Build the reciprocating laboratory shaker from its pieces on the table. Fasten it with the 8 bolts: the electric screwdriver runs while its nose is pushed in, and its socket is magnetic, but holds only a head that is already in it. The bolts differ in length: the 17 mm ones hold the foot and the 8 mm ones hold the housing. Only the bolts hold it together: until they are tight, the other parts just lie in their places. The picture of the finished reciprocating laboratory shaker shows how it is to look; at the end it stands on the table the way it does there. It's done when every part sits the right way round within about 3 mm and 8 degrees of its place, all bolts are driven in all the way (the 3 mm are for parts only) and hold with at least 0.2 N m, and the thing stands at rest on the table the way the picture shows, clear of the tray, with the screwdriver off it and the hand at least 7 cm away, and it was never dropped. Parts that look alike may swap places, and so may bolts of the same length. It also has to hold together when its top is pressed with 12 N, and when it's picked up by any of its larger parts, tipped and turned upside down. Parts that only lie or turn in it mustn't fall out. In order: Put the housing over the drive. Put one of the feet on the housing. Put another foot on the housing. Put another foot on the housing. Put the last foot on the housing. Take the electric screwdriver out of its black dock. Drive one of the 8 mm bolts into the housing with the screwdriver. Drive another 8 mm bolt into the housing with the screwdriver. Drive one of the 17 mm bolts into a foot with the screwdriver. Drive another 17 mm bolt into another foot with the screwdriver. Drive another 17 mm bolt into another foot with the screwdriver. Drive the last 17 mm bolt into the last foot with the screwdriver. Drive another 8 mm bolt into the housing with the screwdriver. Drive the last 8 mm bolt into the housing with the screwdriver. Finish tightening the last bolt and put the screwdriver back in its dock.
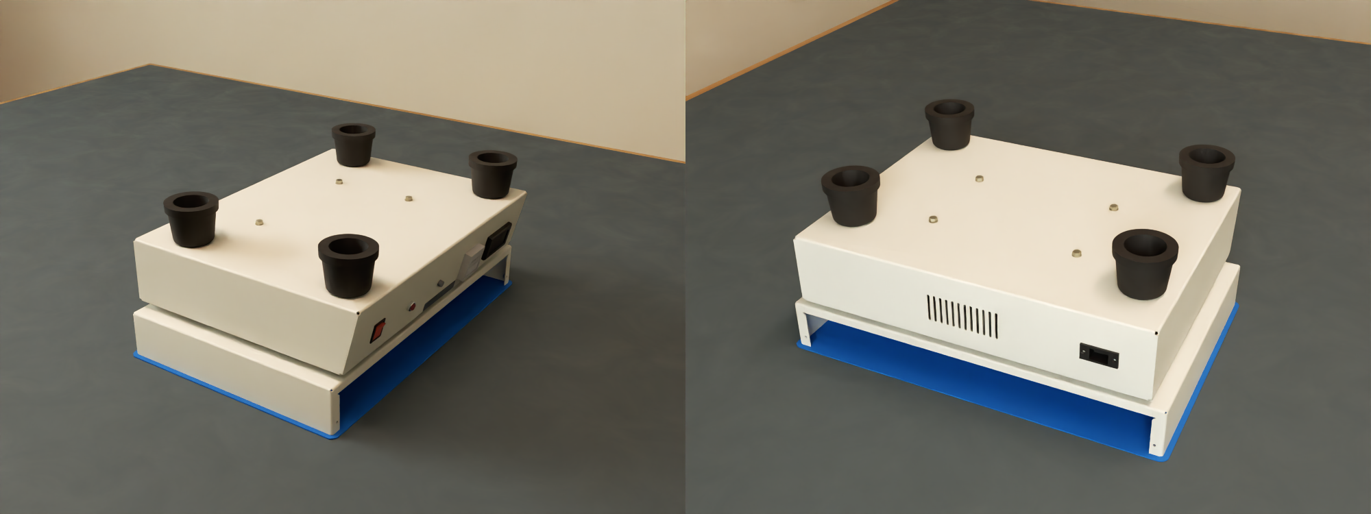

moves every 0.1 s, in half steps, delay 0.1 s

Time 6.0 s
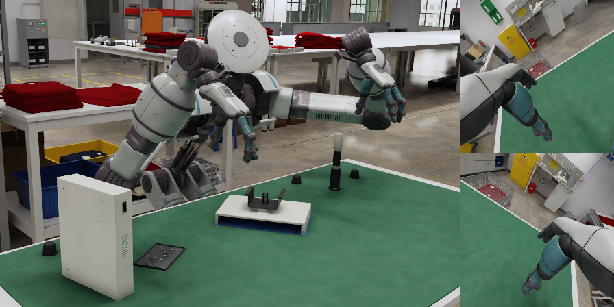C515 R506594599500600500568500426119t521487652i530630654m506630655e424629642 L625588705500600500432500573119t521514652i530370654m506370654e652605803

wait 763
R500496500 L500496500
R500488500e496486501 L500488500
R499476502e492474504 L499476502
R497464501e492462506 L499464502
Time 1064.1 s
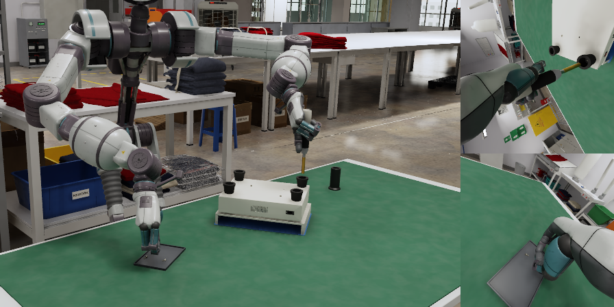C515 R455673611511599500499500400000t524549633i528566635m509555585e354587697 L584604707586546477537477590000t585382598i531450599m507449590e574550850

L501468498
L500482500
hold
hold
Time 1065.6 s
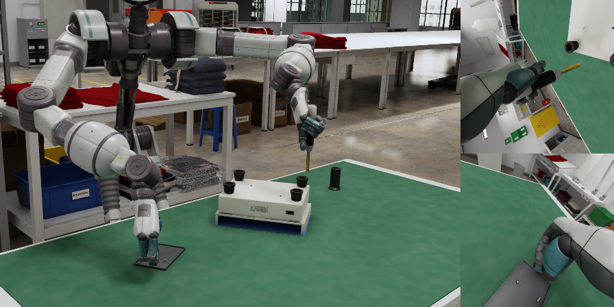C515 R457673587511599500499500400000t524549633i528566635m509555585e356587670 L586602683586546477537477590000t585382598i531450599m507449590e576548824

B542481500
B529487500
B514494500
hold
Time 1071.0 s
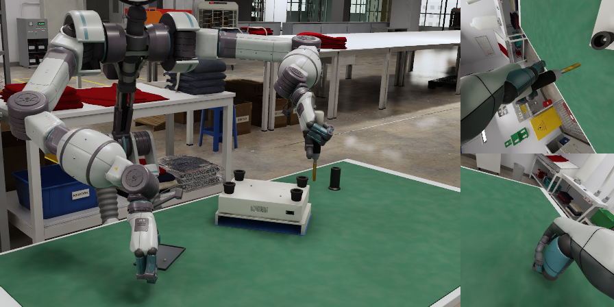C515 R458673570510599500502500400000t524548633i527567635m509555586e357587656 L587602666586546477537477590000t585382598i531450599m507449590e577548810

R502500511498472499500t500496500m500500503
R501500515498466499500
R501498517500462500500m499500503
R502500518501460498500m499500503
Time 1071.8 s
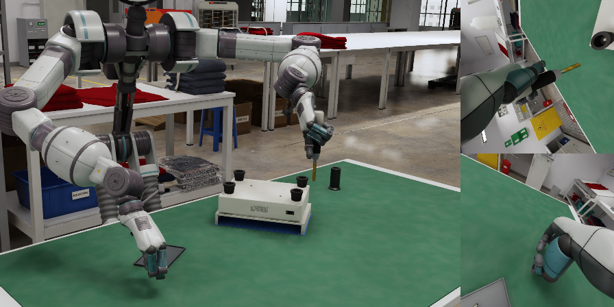C515 R459673577509600504554498416000t524544633i527572635m508555593e348584656 L587602666586546477537477590000t585382598i531450599m507449590e577548810

R503496516500460500500
R503498516500460500500
R504500518501458498500
R504500518501458498500
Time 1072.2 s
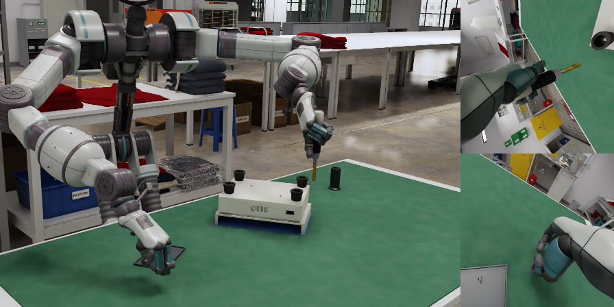C515 R460673581508600506576498435000t524544633i527572635m508555593e347583656 L587602666586546477537477590000t585382598i531450599m507449590e577548810

R505500516501460498500
R504498518500460500500
R502500518500460500500e514512503
R504498518500458500500
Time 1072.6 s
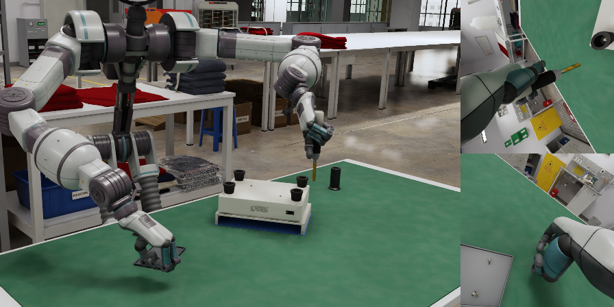C515 R461673584506600507590498456000t524544633i527572635m508555593e348585656 L587601666586546477537477590000t585382598i531450599m507449590e577548810

R502500518500460500500
R504502518500460500500
R505500516500460500500
R505498516500458500500
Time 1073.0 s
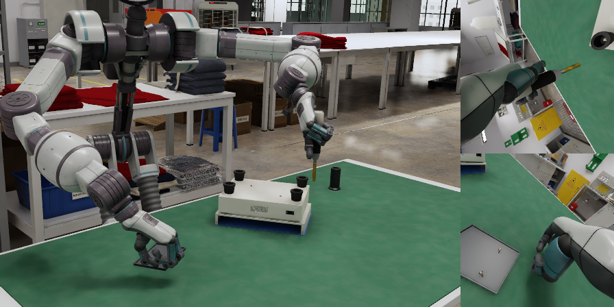C515 R462673588504600507599497483000t524544633i527572635m508555593e353589657 L587602666586546477537477590000t585382598i531450599m507449590e577548810

R506498519500458500500
R504498518500460500500
R504498518500460500500e546496496
R502500518499460502500
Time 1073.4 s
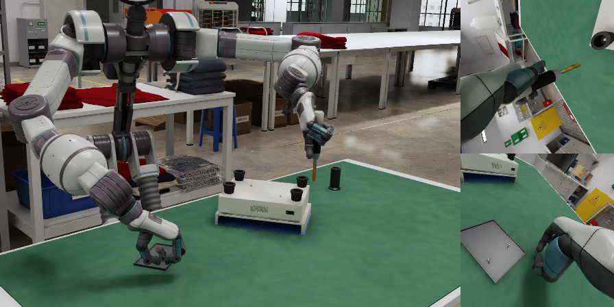C515 R462672592502600507599496516000t524544633i527572635m508555593e360590657 L587601666586546477537477590000t585382598i531450599m507449590e577548810

R505498516499460502500
R504502518501460503500
R506500519499458502500
R504498518499458502500
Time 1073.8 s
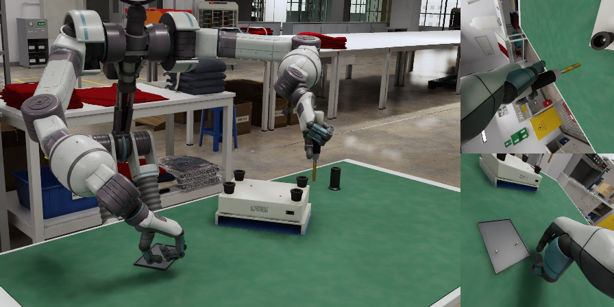C515 R463673595500600507591497540000t524544633i527572635m508555593e371589657 L587602666586546477537477590000t585382598i531450599m507449590e577548810

R504500518499460502500
R505498516499460502500
R504500518499460502500
R505500516499460502500
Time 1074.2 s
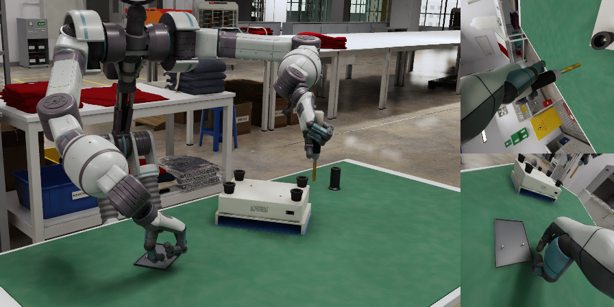C515 R464673599499600506576497565000t524544633i527572635m508555593e382588658 L587601666586546477537477590000t585382598i531450599m507449590e577548810

R504500518499460504500
R504498518499458504500
R502498518499458504500e561482506
R502500518499460502500
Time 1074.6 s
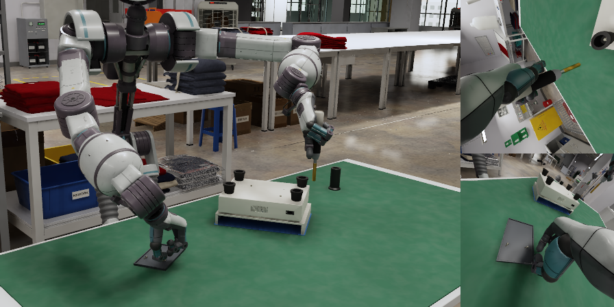C515 R465673603497600505551498586000t524544633i527572635m508555593e395586660 L587602666586546477537477590000t585382598i531450599m507449590e577548810

R502498518497460501500
R504498518497460501500
R502498518499460504500
R504500518499460504500
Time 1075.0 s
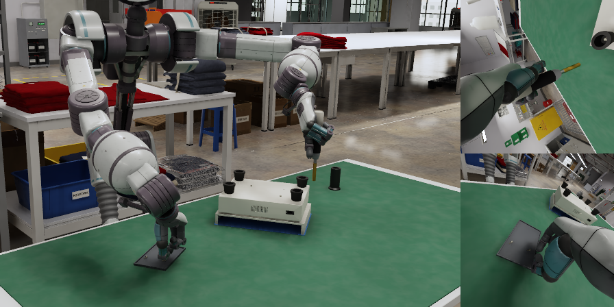C515 R465673606496600503529498596000t524544633i527572635m508555593e403584662 L587601666586546477537477590000t585382598i531450599m507449590e577548810

R504498518499458504500e547490516
R504498518497458501500
R502500518497460501500
R501500515499464502500
